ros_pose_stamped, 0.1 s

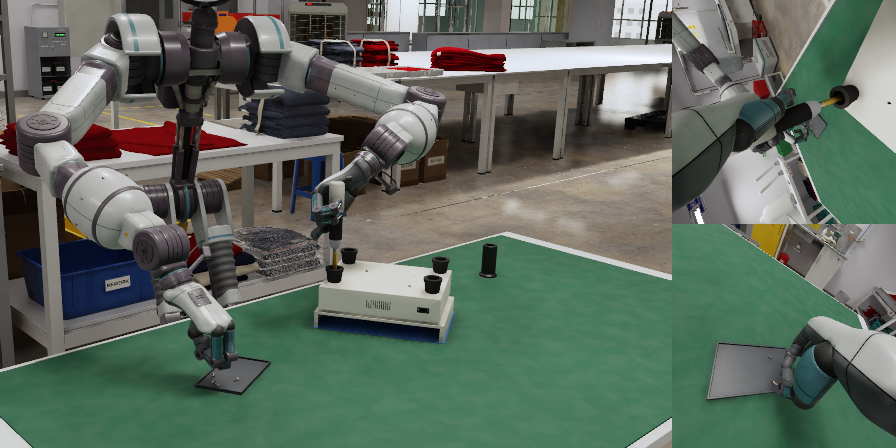R 914 -281 31, -2 7 -100, 96 26 0, 0, tips 24 49 133, 28 66 135, 9 55 85. L 797 37 250, 78 -43 -45, 56 80 20, 0, tips 84 -118 97, 31 -51 100, 7 -51 90. Base. Camera 2296 -789 715, -84 47 -26, 48 88 3
right_pose: {position: {x: 0.9141, y: -0.2813, z: 0.0310}, orientation: {x: -0.606, y: -0.794, z: -0.021, w: 0.027}}
right_gripper: {position: 0.0000}
right_thumb: {thumb_x: 0.0240, thumb_y: 0.0494, thumb_z: 0.1327}
right_index: {index_x: 0.0277, index_y: 0.0658, index_z: 0.1350}
right_middle: {middle_x: 0.0090, middle_y: 0.0549, middle_z: 0.0852}
left_pose: {position: {x: 0.7969, y: 0.0369, z: 0.2504}, orientation: {x: 0.307, y: 0.795, z: -0.073, w: 0.517}}
left_gripper: {position: 0.0000}
left_thumb: {thumb_x: 0.0841, thumb_y: -0.1182, thumb_z: 0.0975}
left_index: {index_x: 0.0310, index_y: -0.0510, index_z: 0.0998}
left_middle: {middle_x: 0.0069, middle_y: -0.0514, middle_z: 0.0902}
base: {forward: 0.0000, left: 0.0000, turn_left: 0.000}

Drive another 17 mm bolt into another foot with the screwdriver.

right_pose: {position: {x: 0.9147, y: -0.2814, z: 0.0307}, orientation: {x: -0.606, y: -0.794, z: -0.021, w: 0.028}}
right_gripper: {position: 0.0006}
right_thumb: {thumb_x: 0.0245, thumb_y: 0.0513, thumb_z: 0.1318}
right_index: {index_x: 0.0276, index_y: 0.0645, index_z: 0.1342}
right_middle: {middle_x: 0.0089, middle_y: 0.0544, middle_z: 0.0855}
left_pose: {position: {x: 0.7970, y: 0.0369, z: 0.2515}, orientation: {x: 0.307, y: 0.793, z: -0.073, w: 0.521}}
left_thumb: {thumb_x: 0.0829, thumb_y: -0.1183, thumb_z: 0.0984}
left_index: {index_x: 0.0315, index_y: -0.0511, index_z: 0.0931}
left_middle: {middle_x: 0.0076, middle_y: -0.0530, middle_z: 0.0835}
base: {forward: 0.0000, left: -0.0001, turn_left: 0.000}
